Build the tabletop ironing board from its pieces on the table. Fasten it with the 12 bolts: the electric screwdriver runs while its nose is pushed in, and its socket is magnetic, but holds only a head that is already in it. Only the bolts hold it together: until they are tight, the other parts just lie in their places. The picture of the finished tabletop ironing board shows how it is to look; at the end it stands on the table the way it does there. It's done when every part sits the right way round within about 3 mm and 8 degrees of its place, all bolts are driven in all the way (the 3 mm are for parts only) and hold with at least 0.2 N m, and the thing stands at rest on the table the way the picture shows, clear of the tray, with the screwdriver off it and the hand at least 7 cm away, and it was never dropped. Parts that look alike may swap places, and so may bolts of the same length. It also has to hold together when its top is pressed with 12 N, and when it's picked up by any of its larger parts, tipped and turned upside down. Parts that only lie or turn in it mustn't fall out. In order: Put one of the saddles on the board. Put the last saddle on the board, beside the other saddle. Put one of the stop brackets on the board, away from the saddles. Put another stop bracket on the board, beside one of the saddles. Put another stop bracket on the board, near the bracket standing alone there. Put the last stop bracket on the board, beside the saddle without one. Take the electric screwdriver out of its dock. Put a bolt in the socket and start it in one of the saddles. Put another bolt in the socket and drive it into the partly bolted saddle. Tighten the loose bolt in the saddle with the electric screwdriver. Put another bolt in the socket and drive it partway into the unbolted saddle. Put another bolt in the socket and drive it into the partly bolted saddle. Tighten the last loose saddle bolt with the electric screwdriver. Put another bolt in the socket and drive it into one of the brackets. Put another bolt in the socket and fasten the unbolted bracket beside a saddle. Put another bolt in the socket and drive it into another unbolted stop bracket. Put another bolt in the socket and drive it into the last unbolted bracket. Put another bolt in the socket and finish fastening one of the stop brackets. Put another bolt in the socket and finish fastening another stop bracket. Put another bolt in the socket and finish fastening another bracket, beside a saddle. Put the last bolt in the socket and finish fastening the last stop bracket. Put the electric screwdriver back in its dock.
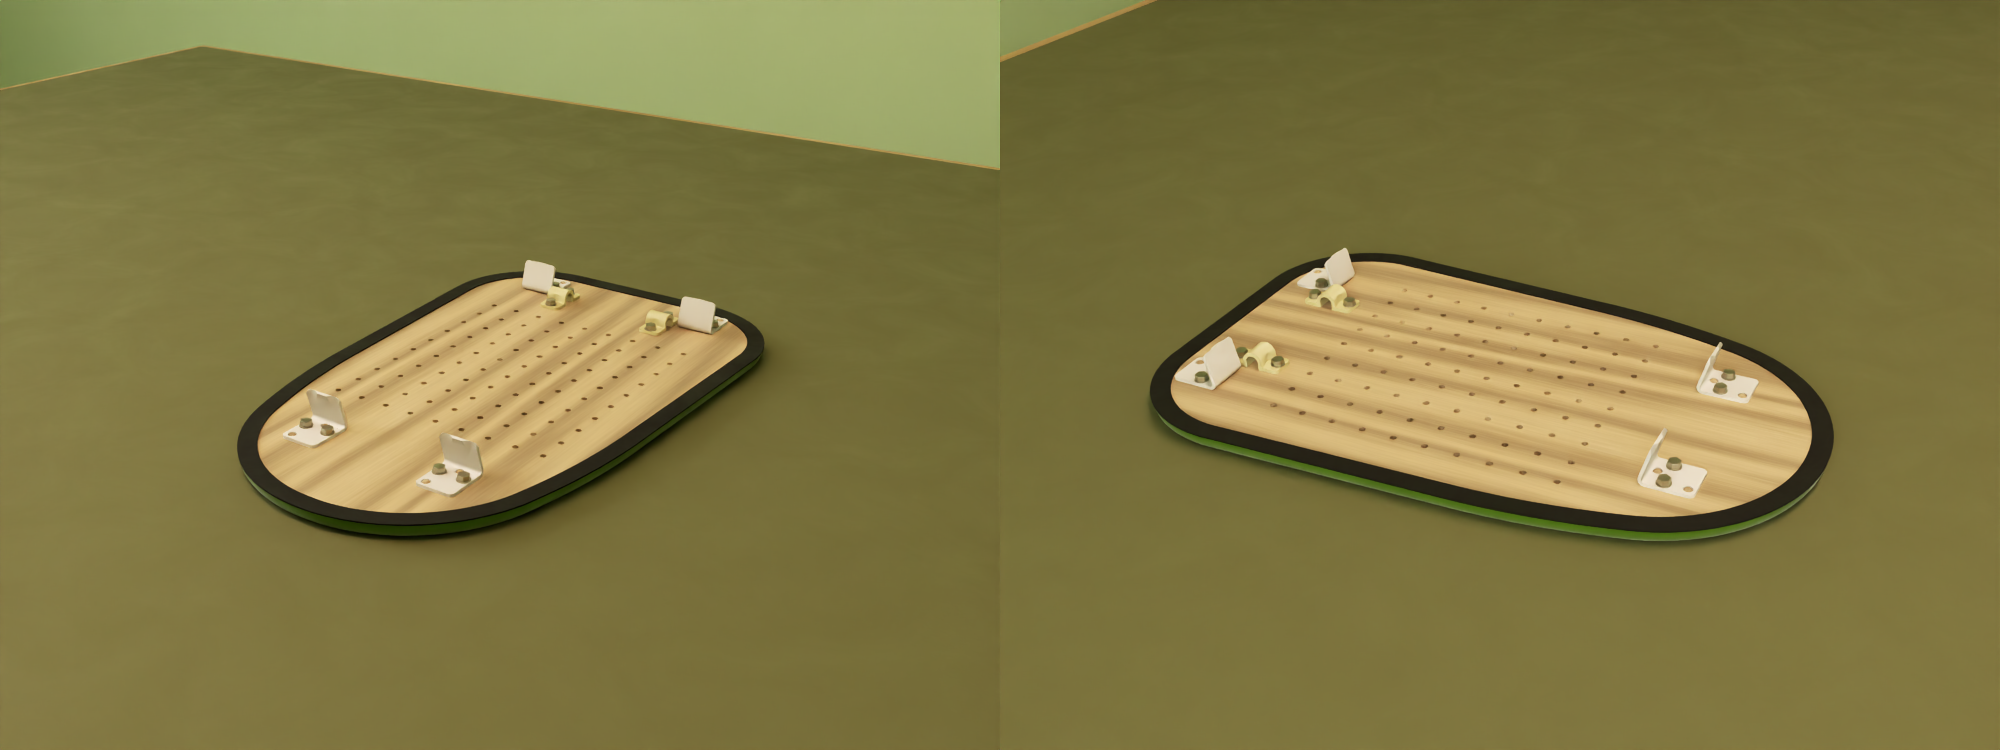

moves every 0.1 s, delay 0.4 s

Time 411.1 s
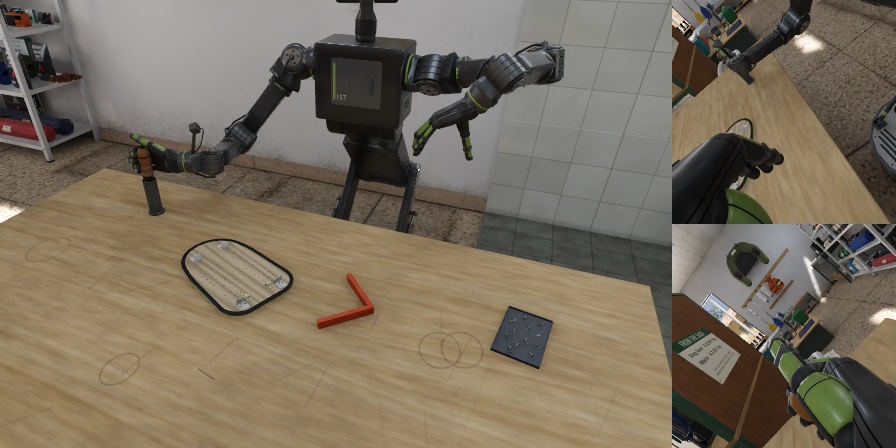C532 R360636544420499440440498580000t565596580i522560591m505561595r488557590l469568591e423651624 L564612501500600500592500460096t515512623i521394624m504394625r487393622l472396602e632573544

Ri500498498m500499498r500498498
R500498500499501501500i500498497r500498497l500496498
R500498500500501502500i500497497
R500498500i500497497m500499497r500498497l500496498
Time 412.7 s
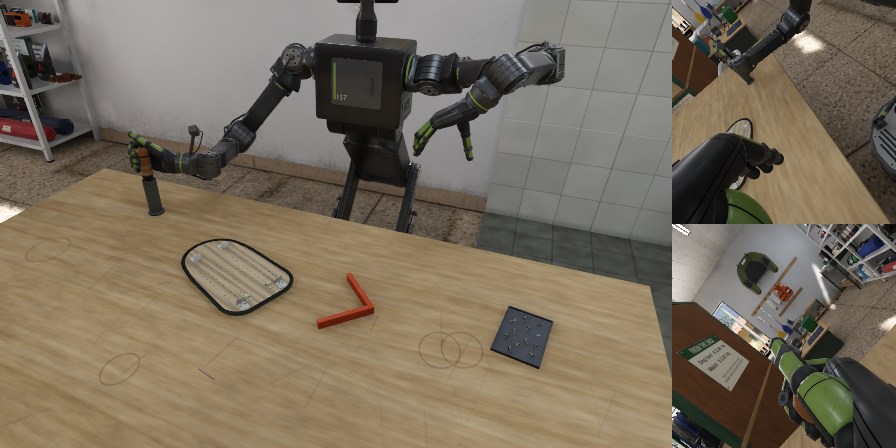C532 R357635544419495441441493581000t565596580i522554587m505549584r488551585l469561586e422651625 L564612501500600500592500460096t515512623i521394624m504394625r487393622l472396602e632573544

R497498502500500502500m500499497r500499498
R497498502m500499497r500499498l500499499
R497498501500499502500m500499497r500499498
R497498502500499502500i500498497m500499496r500499498l500499499
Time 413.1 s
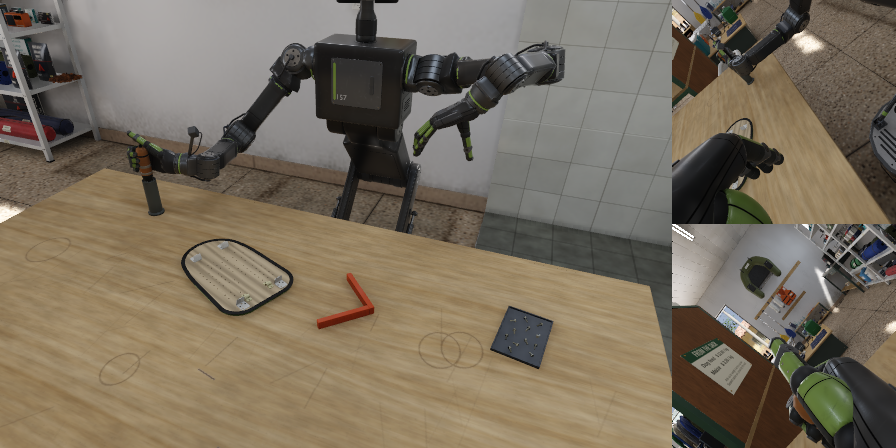C532 R356635545419494441442492581000t565596580i522552586m505547583r488549584l469560585e422650625 L564612501500600500592500460096t515512623i521394624m504394625r487393622l472396602e632573544

R497498502500500502500t499500500r500499498
R496498502500500502500m500499496r500499498l500499499
R496498502r500499498
Ri500499497m500499496r500499498
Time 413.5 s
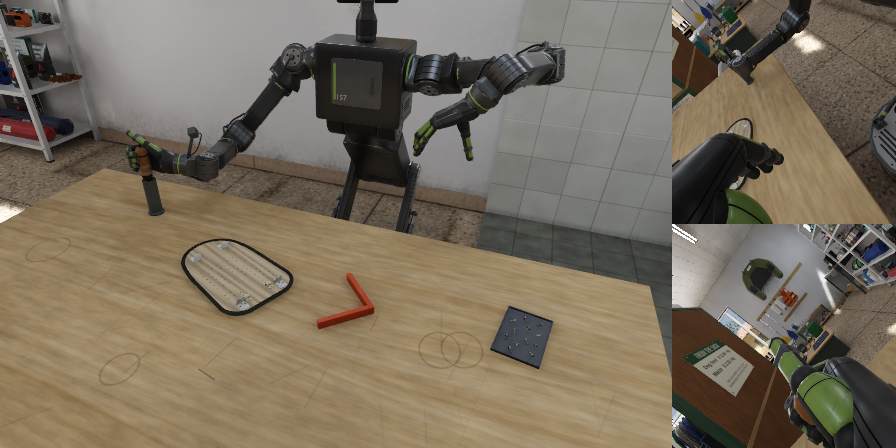C532 R356634545420492441441490580000t565596580i522551585m505545582r488548582l469559584e422650625 L564612501500600500592500460096t515512623i521394624m504394625r487393622l472396602e632573544

R497498502500500502500i500499497r500499498l501499499
Rr500499498
Ri500499497m500499496r500499497
Rl500499499
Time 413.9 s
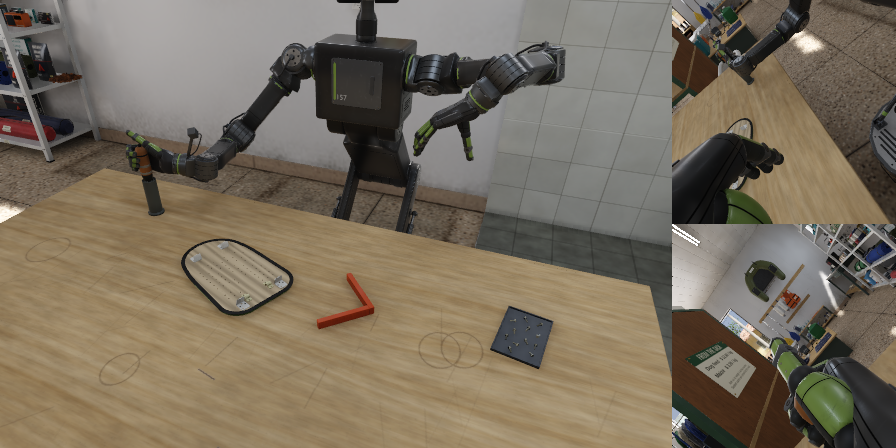C532 R356634545420492441442490581000t564596579i522550584m505543580r488546581l469558583e421650625 L565612501500600500592500460096t515512623i521394624m504394625r487393622l472396602e632573544

Ri500499497r500499497
Ri500499497m500500496l500499499
Ri500499497l500499499
Ri500499497m500500496r500499497
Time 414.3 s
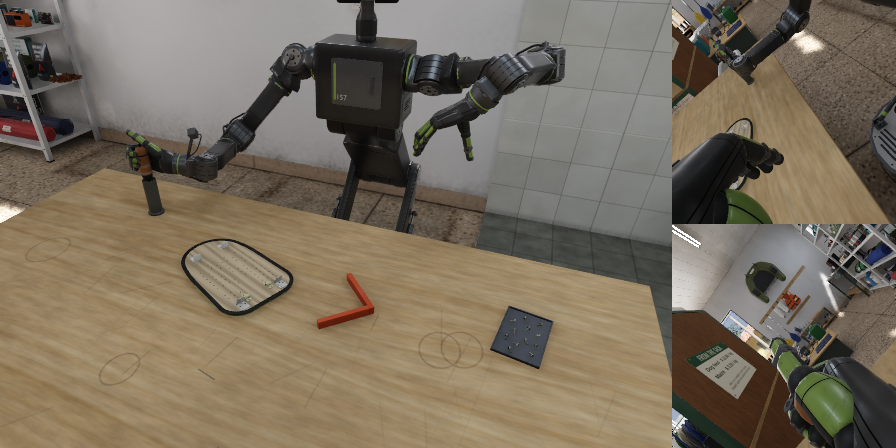C532 R355634545420491441442489581000t564596579i522549583m505542578r488544579l470557582e421650625 L564612501500600500592500460096t515512623i521394624m504394625r487393622l472396602e632573544

Ri500499497l500499499
Rm500500496
Ri500499497m500500496r500499497l500499499
R498498501
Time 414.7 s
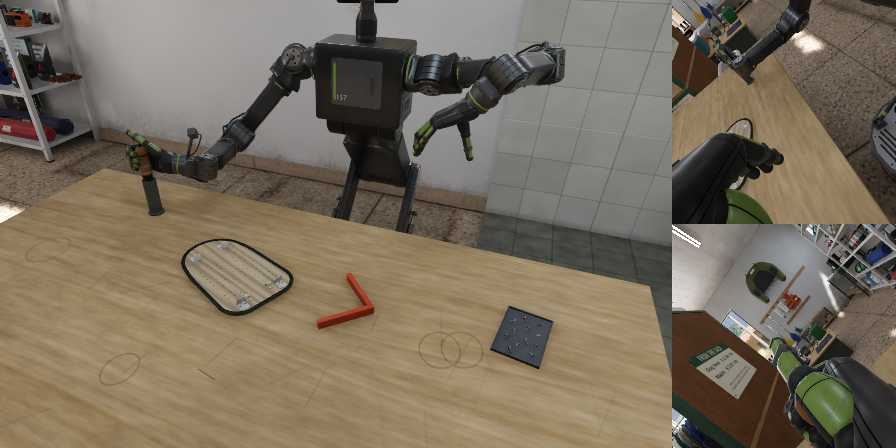C532 R355634545420491441442489581000t565596579i522548583m505541578r488543578l470556580e421650625 L564612501500600500592500460096t515512623i521394624m504394625r487393622l472396602e632573544

Ri500499497m500500496l500499499
Ri500499497m500500496
Rr500499497
Ri500499497m500500496l500499499
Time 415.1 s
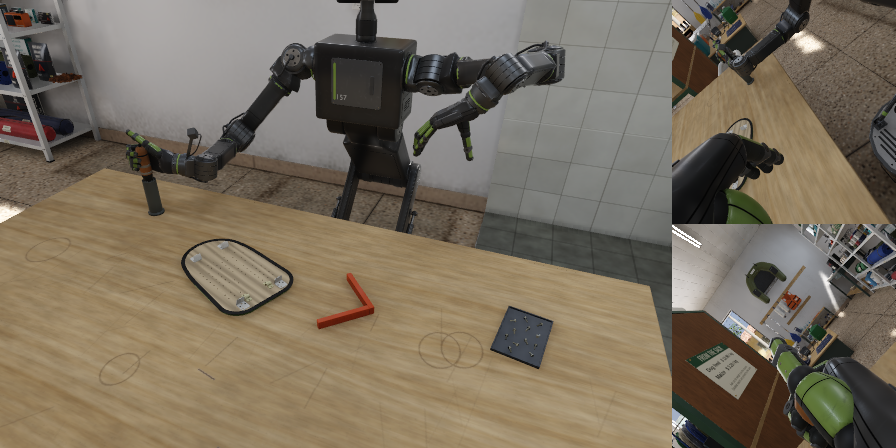C532 R355634545420491441442489581000t565596579i522547582m505540577r488542578l470555579e421650625 L564612501500600500592500460096t515512623i521394624m504394625r487393622l472396602e632573544

hold
Ri500499497m500500496
Rr500499497
Ri500499497l500499499
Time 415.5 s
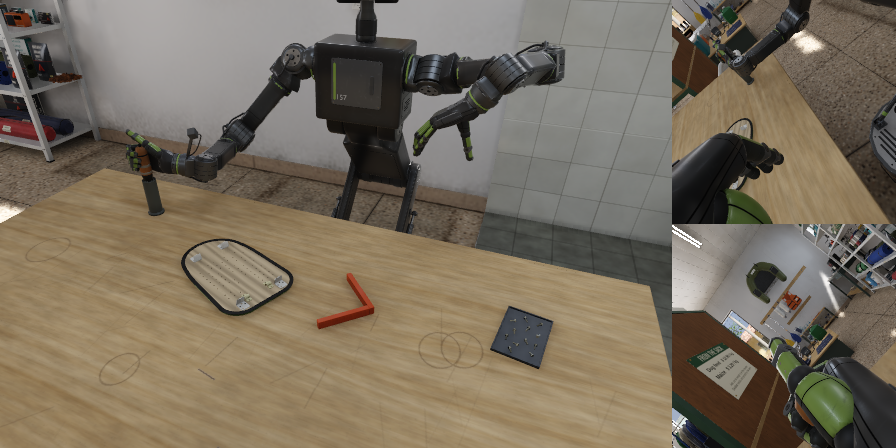C532 R355634545420491441442489581000t565595580i522546582m505540576r488541577l470555579e421650625 L564612501500600500592500460096t515512623i521394624m504394625r487393622l472396602e632573544

Rm500500496
hold
Ri500499497m500500496r500500497
hold
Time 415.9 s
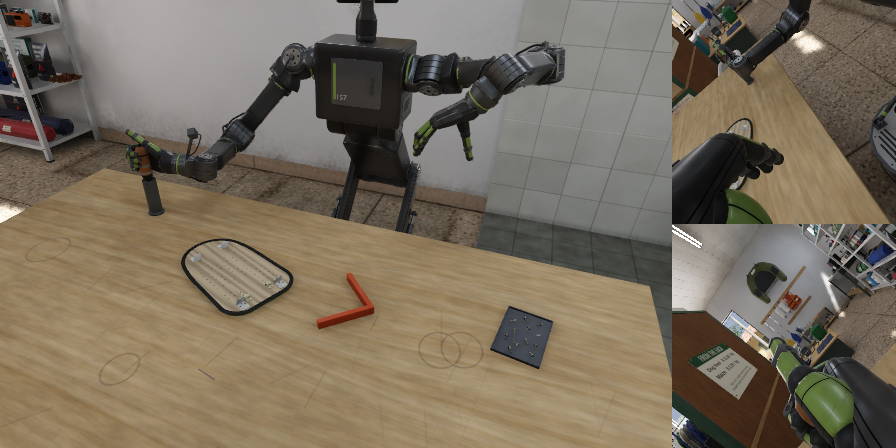C532 R355634545420491441442489581000t565595580i522546581m505539576r489540577l470554579e421650626 L564612501500600500592500460096t515512623i521394624m504394625r487393622l472396602e632573544

Rm500500496
Ri500499497
hold
Rm500500496
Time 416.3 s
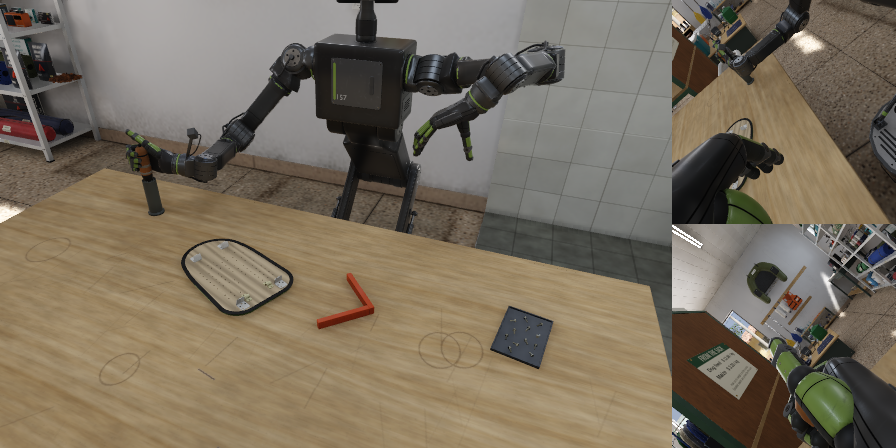C532 R355634545420491441442489581000t565595580i522545581m505538575r489540576l470553578e421650626 L564612501500600500592500460096t515512623i521394624m504394625r487393622l472396602e632573544

Rr500500497
hold
Ri500499497
R499494501m500500496
R499485502r500500497
R499475502
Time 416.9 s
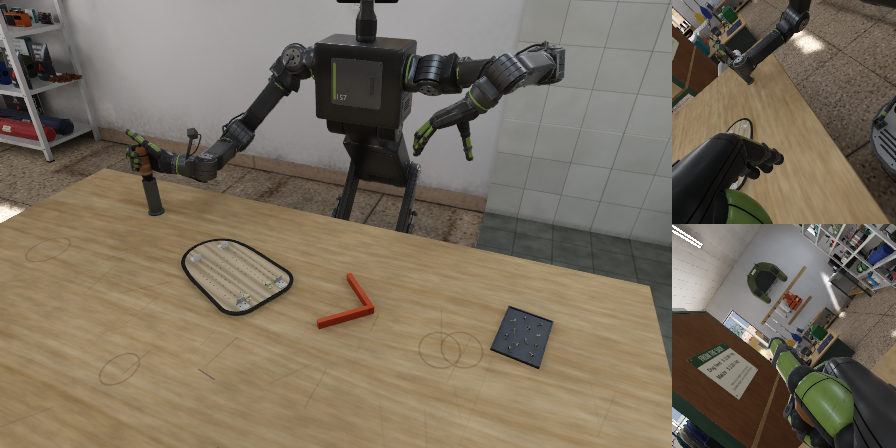C532 R355634545420491441442489581000t565595580i522545581m505538575r489540576l470553578e421650626 L564612501500600500592500460096t515512623i521394624m504394625r487393622l472396602e632573544

R500468501i500499497m500500495e491491498
R501464500
R501463500
R501465500
R501465501i500499497r500500497
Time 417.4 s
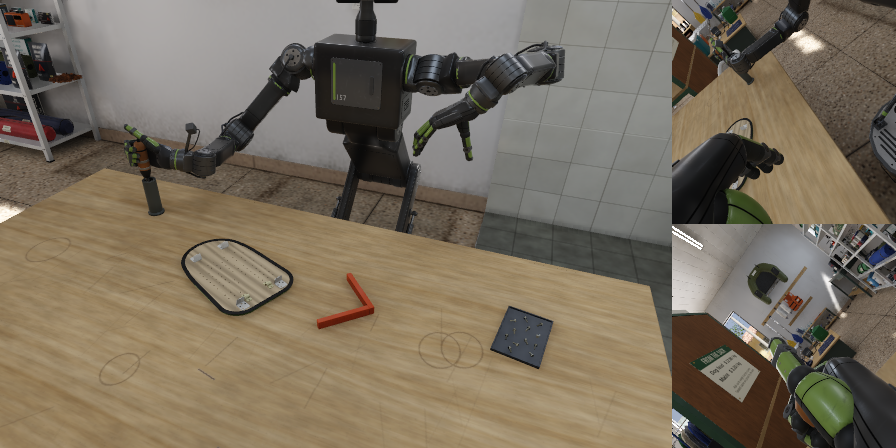C532 R355627545420490441442489581000t565595580i522544580m505538575r489539576l470553578e419648625 L564612501500600500592500460096t515512623i521394624m504394625r487393622l472396602e632573544

R501469501e493490494
R500474501
R500481500i500499496
R500490501
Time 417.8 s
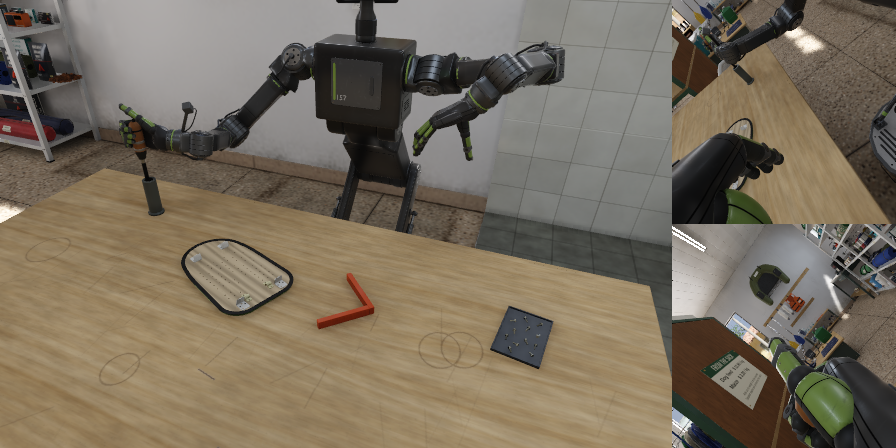C532 R355612545420490441442489581000t565595580i522544580m505537574r489539576l470553578e416644623 L564612501500600500592500460096t515512623i521394624m504394625r487393622l472396602e632573544

R500497501r500500497
hold
R500499501
hold
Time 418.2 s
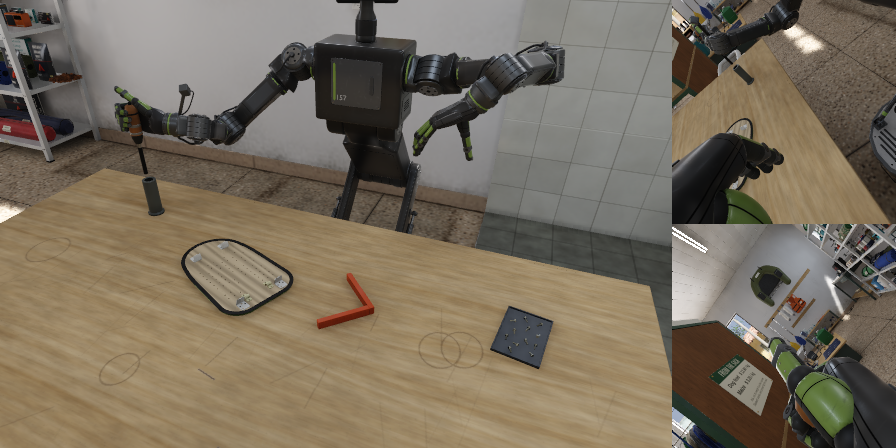C532 R355603545420490441442489581000t565595580i521544580m505537574r489539576l470553578e415641621 L564612501500600500592500460096t515512623i521394624m504394625r487393622l472396602e632573544

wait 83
R500495501
R500485501
R501477501
R501475502
